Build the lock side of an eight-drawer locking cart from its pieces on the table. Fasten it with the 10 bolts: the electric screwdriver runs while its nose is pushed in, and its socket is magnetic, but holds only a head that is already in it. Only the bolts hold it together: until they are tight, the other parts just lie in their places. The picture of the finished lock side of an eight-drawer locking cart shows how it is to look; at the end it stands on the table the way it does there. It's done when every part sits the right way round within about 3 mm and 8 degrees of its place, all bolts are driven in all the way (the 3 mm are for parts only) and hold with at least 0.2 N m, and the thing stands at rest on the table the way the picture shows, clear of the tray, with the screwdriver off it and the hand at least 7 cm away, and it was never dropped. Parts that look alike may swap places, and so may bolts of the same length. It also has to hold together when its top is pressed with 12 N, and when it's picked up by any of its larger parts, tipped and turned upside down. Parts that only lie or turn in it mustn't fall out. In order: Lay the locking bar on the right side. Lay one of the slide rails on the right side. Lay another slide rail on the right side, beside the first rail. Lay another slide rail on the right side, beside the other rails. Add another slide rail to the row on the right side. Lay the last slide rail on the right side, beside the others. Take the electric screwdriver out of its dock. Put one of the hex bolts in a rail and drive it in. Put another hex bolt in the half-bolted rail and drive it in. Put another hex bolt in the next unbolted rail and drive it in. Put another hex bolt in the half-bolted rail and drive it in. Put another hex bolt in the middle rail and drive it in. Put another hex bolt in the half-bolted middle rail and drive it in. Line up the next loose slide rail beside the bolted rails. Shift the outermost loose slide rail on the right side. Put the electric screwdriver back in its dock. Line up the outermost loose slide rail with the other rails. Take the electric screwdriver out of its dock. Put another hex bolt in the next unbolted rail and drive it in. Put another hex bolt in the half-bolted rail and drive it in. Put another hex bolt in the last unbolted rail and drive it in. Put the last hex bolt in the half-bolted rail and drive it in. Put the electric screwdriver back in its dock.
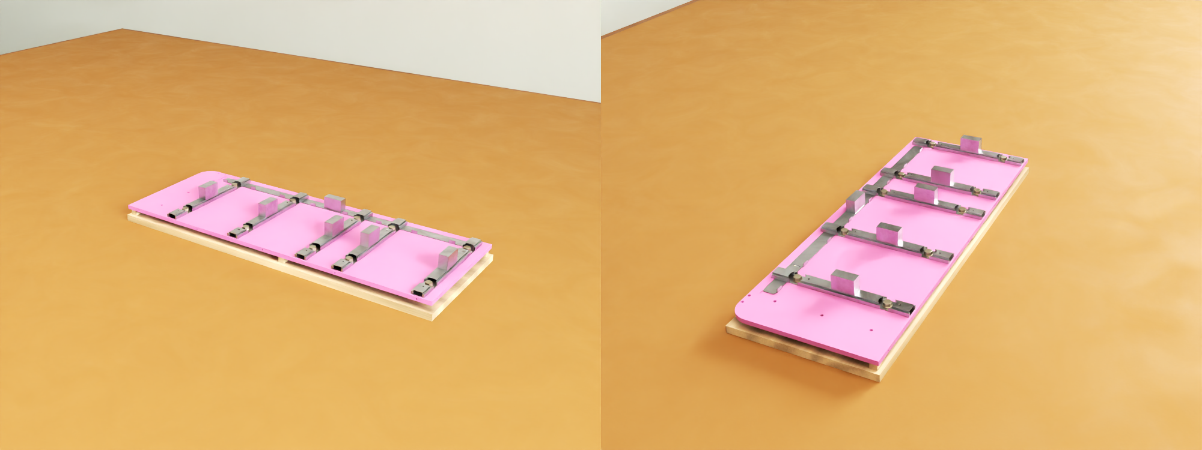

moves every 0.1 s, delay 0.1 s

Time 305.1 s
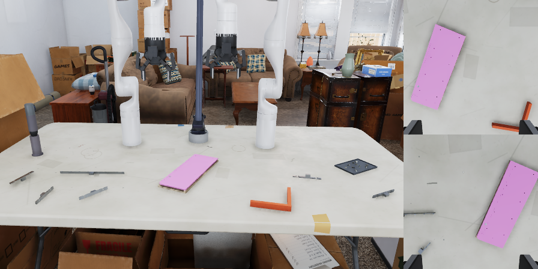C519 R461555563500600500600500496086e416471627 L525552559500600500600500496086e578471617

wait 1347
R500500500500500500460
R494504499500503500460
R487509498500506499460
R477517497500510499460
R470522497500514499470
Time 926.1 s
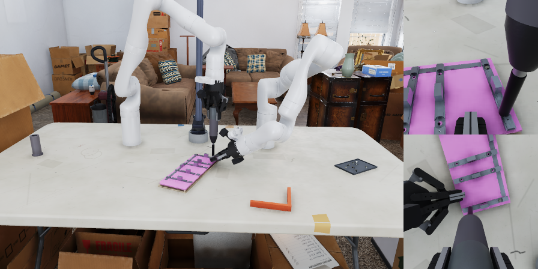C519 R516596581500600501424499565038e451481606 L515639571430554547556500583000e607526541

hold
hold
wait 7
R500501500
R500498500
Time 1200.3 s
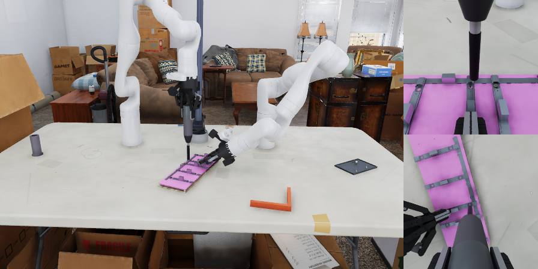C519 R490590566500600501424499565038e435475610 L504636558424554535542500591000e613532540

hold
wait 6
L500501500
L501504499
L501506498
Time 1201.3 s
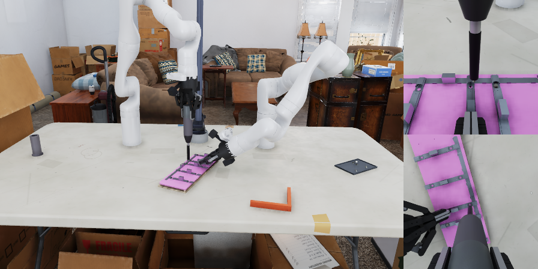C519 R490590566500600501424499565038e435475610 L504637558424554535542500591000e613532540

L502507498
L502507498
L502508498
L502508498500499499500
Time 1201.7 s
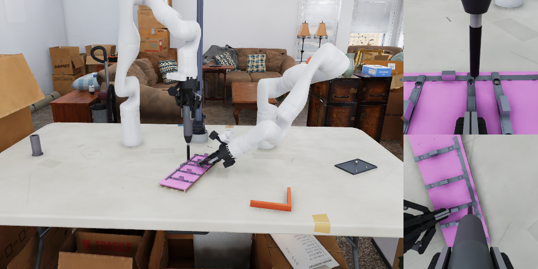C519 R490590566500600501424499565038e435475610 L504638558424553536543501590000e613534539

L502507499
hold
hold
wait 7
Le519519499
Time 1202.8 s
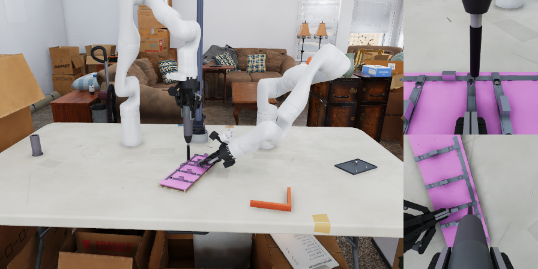C519 R490590566500600501424499565038e435475610 L504638558423553536542500591000e614535539

hold
L502506499
hold
hold
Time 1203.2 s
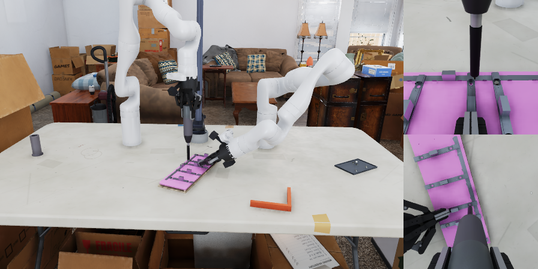C519 R490590566500600501424499565038e435475610 L504638558423553536542500591000e619539539

hold
hold
hold
hold
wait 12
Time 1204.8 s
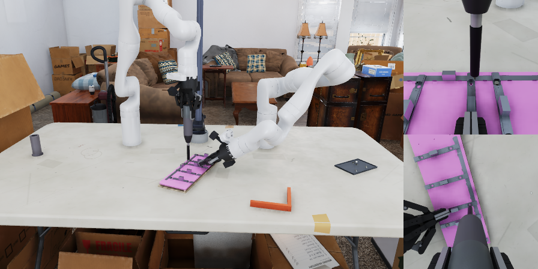C519 R490590566500600501424499565038e435475610 L504638558423553536542500591000e619539539

hold
hold
hold
hold
hold
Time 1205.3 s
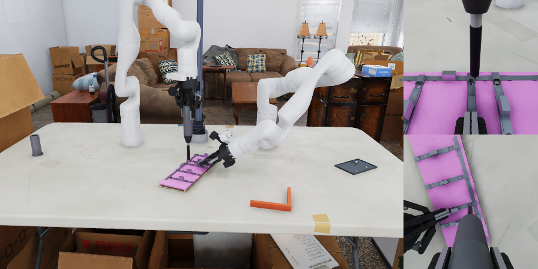C519 R490590566500600501424499565038e435475610 L504638558423553536542500591000e619539539

hold
hold
hold
hold
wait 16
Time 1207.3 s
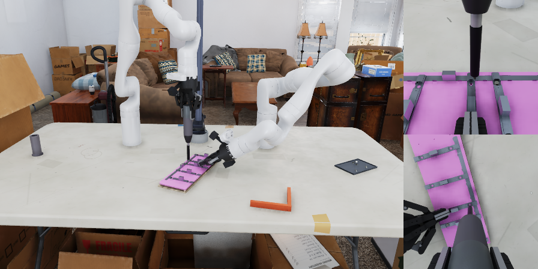C519 R490590566500600501424499565038e435475610 L504638558423553536542500591000e619539539

hold
hold
hold
hold
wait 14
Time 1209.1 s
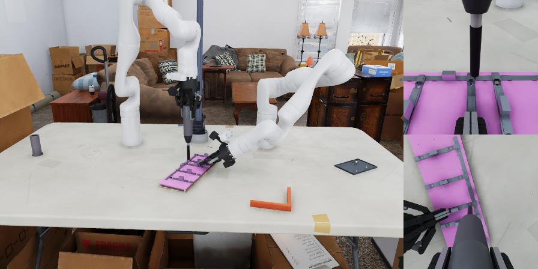C519 R490590566500600501424499565038e435475610 L504638558423553536542500591000e619539539

hold
hold
hold
hold
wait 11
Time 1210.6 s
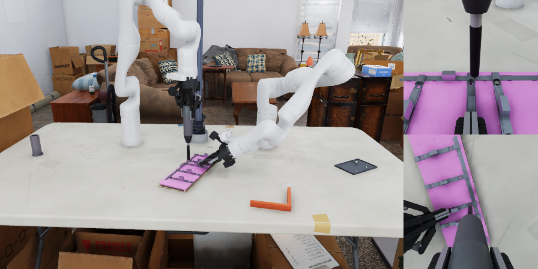C519 R490590566500600501424499565038e435475610 L504638558423553536542500591000e619539539

hold
hold
hold
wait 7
R500499500
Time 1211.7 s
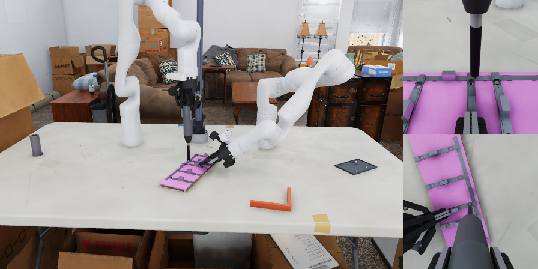C519 R490590566500600501424499565038e435475610 L504638558423553536542500591000e619539539

R499501499
R499502498
R498502498
R498502499
R499502499
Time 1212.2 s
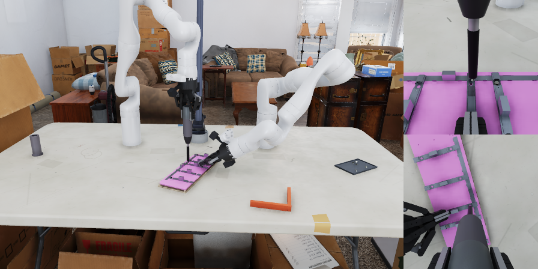C519 R489591565500600501424499565038e435476609 L504638558423553536542500591000e619539539

R500501499
R500500500
hold
hold
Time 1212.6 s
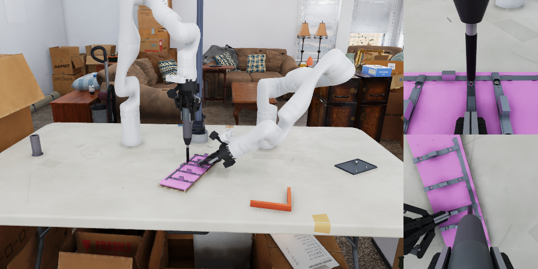C519 R489592565500600501424499565038e435476609 L504638558423553536542500591000e619539539

hold
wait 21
R500500499
R500502499
R499504500
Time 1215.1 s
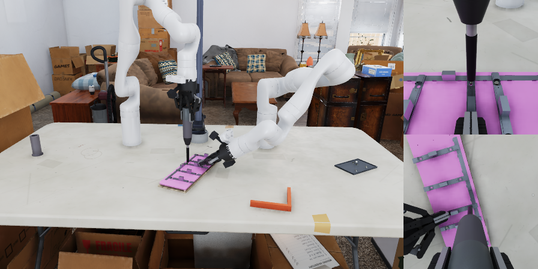C519 R489592565500600501424499565038e435476609 L504638558423553536542500591000e619539539

R499504500
R500503499
R500502499
hold
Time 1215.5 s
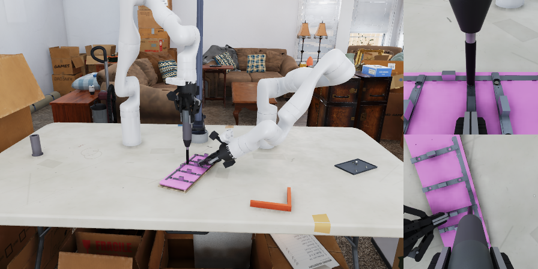C519 R489594565500600501424499565038e436476608 L504638558423553536542500591000e619539539

hold
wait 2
Re504500503
hold
hold
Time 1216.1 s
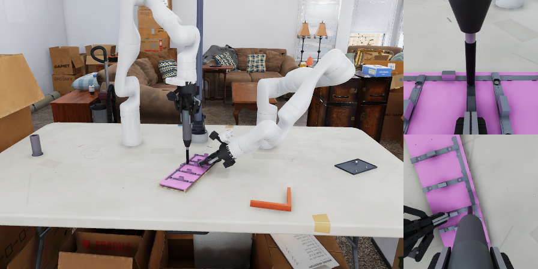C519 R489594564500600501424499565038e437476609 L504638558423553536542500591000e619539539

hold
hold
hold
R500501500
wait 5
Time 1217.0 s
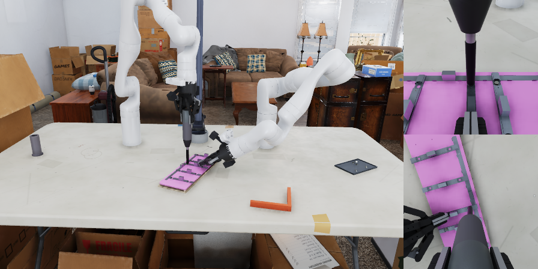C519 R489594565500600501424499565038e437476609 L504638558423553536542500591000e619539539

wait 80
R500502500
R500504500
R500505500
hold
hold
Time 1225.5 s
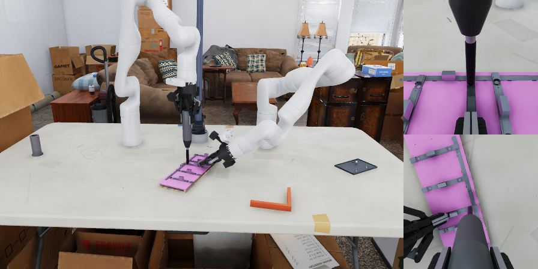C519 R489595565500600501424499565038e437476608 L504638558423553536542500591000e619539539

hold
hold
R499504500
hold
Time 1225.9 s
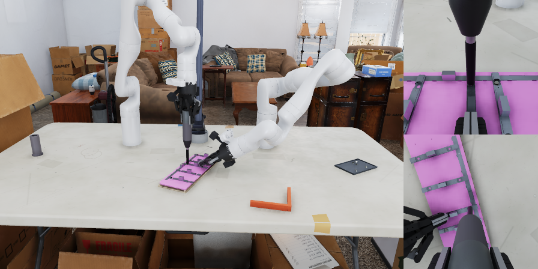C519 R489595565500600501424499565038e437476608 L504638558423553536542500591000e619539539

hold
hold
hold
hold
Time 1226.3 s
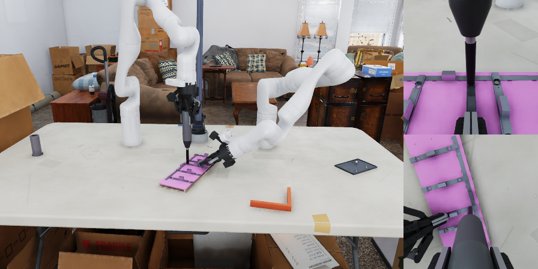C519 R489595565500600501424499565038e437476609 L504638558423553536542500591000e619539539

hold
R500504500
hold
hold
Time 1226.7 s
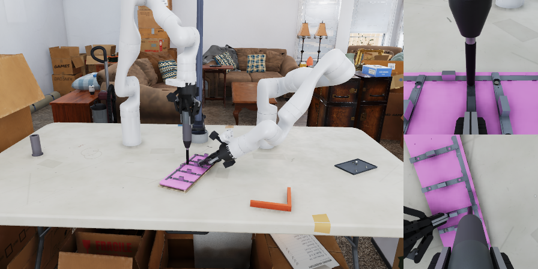C519 R489595565500600501424499565038e437476608 L504638558423553536542500591000e619539539

R500503500
hold
hold
R500504499
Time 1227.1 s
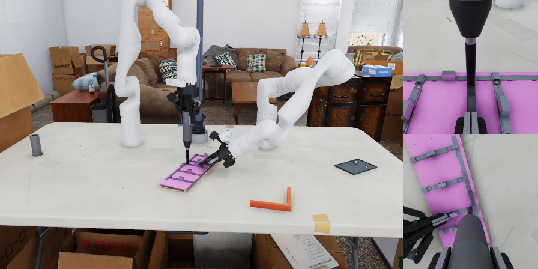C519 R489595565500600501424499565038e437476608 L504638558423553536542500591000e619539539

hold
hold
hold
hold
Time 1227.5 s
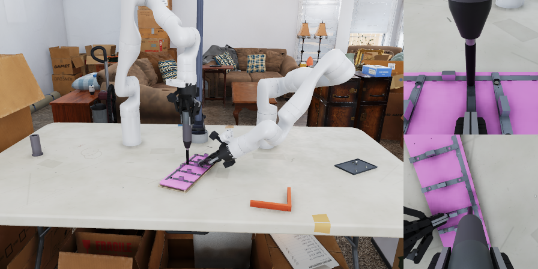C519 R489596564500600501424499565038e437476608 L504638558423553536542500591000e619539539

hold
R500503500
hold
hold
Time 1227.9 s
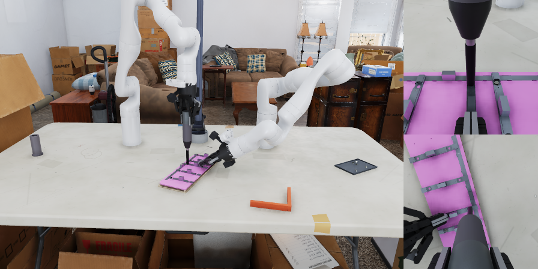C519 R489596564500600501424499565038e437476608 L504638558423553536542500591000e619539539

hold
R500503500
hold
hold
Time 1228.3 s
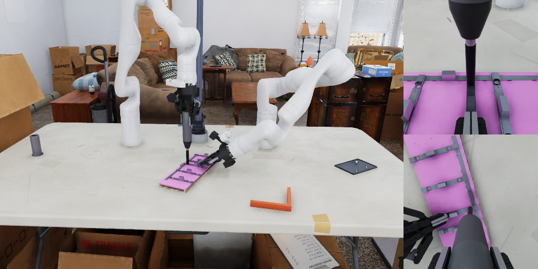C519 R489596565500600501424499565038e437476608 L504638558423553536542500591000e619539539

hold
hold
hold
hold
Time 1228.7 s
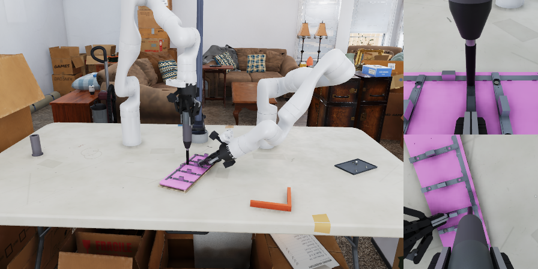C519 R489596565500600501424499565038e437476608 L504638558423553536542500591000e619539539

hold
hold
hold
hold
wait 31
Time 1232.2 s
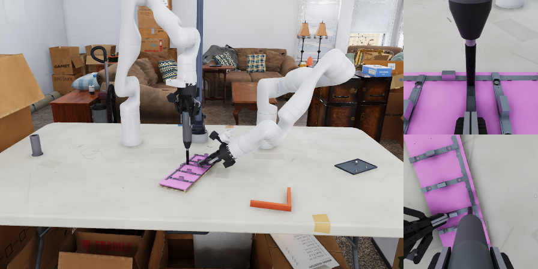C519 R489596565500600501424499565038e437476608 L504638558423553536542500591000e619539539

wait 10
R499500500
R499497500
R499494500
R500493500
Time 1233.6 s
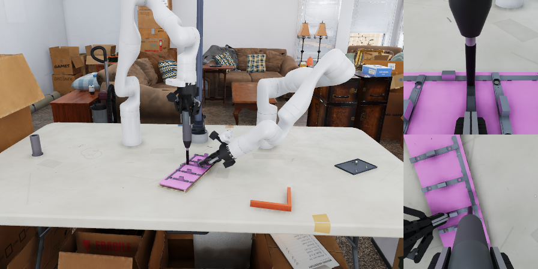C519 R489595565500600501424499565038e437476609 L504638558423553536542500591000e619539539

R501489500
R502487500 L501506499499500499509
R502488502 L500502499
R502489503 L500496500
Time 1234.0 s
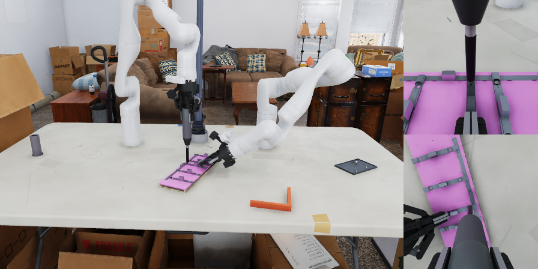C519 R489592565500600501424499565038e436476610 L504638558423553536543501590000e619539539

R503491502 L505487498
L511478496500500499515
L523475489500499496504
L533476485501498493500
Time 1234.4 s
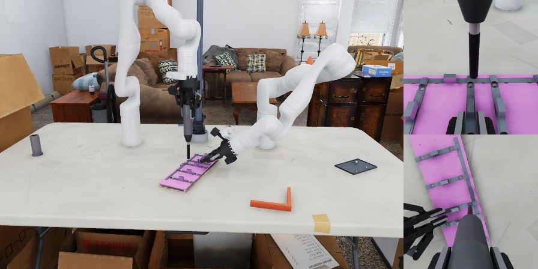C519 R490589566500600501424499565038e436475611 L506633557424555535542500591022e620533542

L543481486500497491500
L548487493500497491500
L550492499500497491500
L551495503500497490500e504469530
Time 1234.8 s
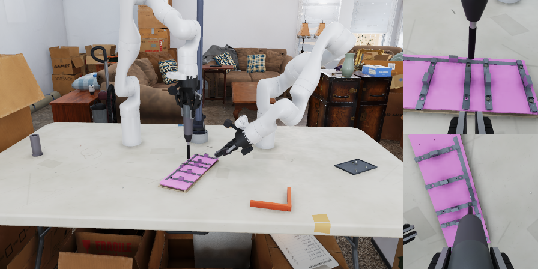C519 R490589566500600501424499565038e436475611 L525624552430564531537495593009e624512558

L552497505500497490500
L553498506500497491500
L554499508500497491500
L554499509500497490500
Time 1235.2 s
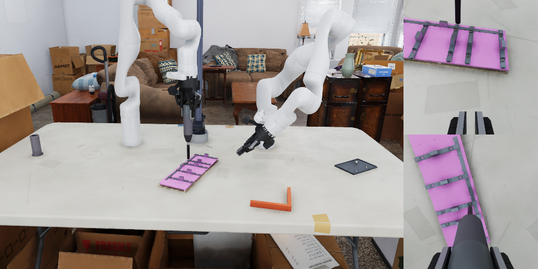C519 R490589566500600501424499565038e436475611 L547623554438573528532491594009e626501572

L554499508500497490500e498478528
L554499507500496490500
L554499507499496491500
L553499508499496491500
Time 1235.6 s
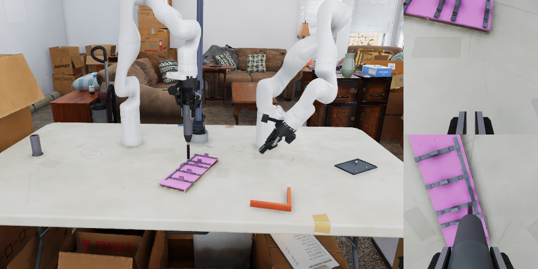C519 R490589566500600501424499565038e436475611 L567622557446580524526488596009e626494581

L553499508499496490500
L552498508499496490500
L552499507499496491500
L552500506499496491500
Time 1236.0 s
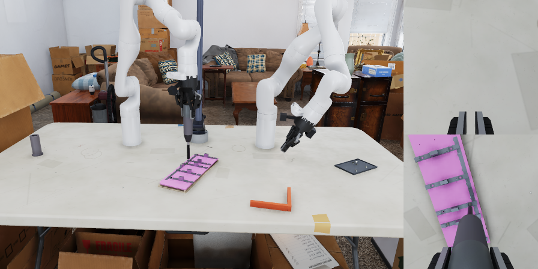C519 R490589566500600501424499565038e436475611 L589622561455587520518487598009e626489592

L552501507499496491500
L551501507499496491500
L551501507498496491500
L551500506498496490500
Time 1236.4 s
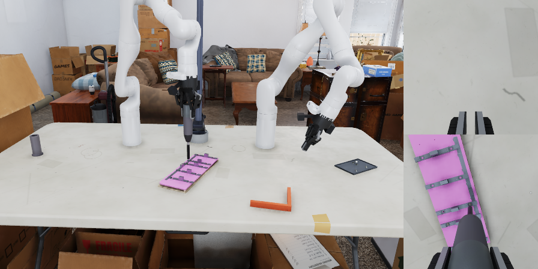C519 R490589566500600501424499565038e435475611 L611622564465592516510487599009e627486599

L551499507498495491500
L552497507498495491500
L553498508498495491500
L551499507497496491500
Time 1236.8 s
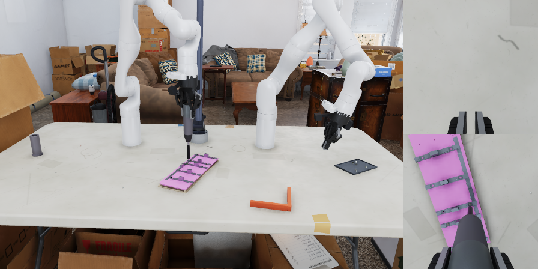C519 R490589566500600501424499565038e435475611 L633621567476597511501490599009e627485604

L552500508497495491500
L552500509497495492500
L552506509497495492500
L548514508497495491500e512507499
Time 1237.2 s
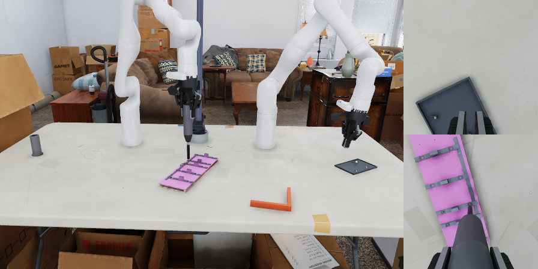C519 R490589566500600501424499565038e435475611 L655621570488599505493494600009e630485608

L535527504497496492500
L521536501497496493500
L508536500
L501527499499499497500
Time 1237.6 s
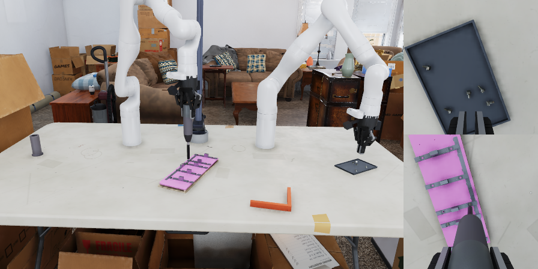C519 R490589566500600501424499565038e435475611 L671631573498600501486499599009e637490607

L499515498
hold
hold
hold
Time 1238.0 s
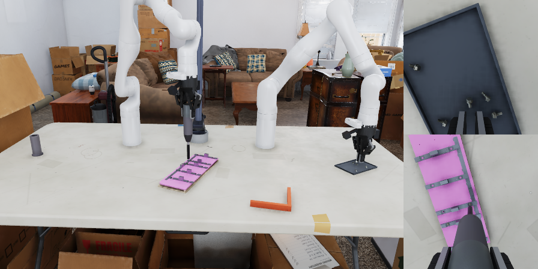C519 R490589566500600501424499565038e436475611 L671639573500600500485500599009e641493604

hold
hold
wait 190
L500501500500499500500
L500503500500497500500
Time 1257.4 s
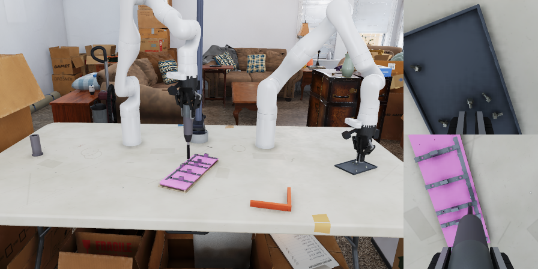C519 R490589566500600501424499565038e436475611 L671639573500600500485500599009e640493604

L500506500500495500500
L500506500500495500500
L500505500500497500500
L500503500500498500500
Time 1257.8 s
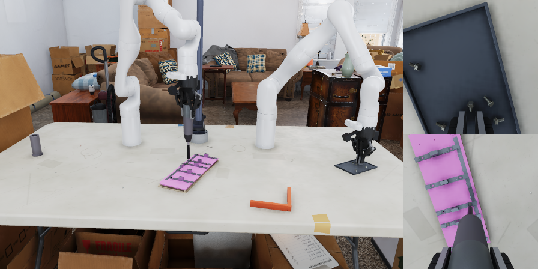C519 R490589566500600501424499565038e436475611 L671641573500600500479500598009e641494602

L500504500
L500504500
L499504500
hold
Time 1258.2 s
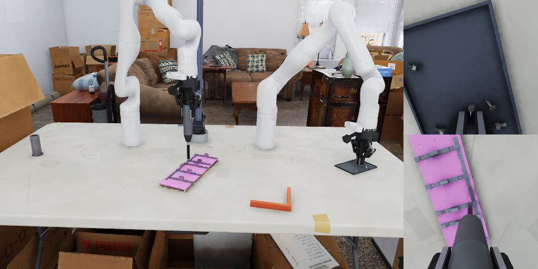C519 R490589566500600501424499565038e436475611 L671642573500600500478500598009e642495601

L500501500500500500497
hold
hold
L500501500500500500508
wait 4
